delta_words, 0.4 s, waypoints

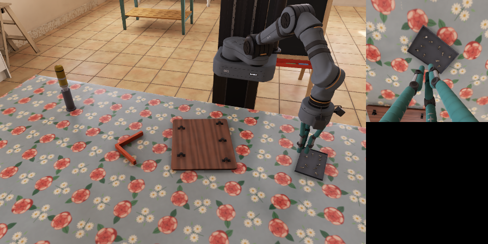R 434 706 763, -1 100 0, 76 1 -65, 14. Base. Camera 766, -1 60 80, 100 1 0

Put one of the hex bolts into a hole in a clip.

R right 4 down 5 near 8 ccw 33 B500500500
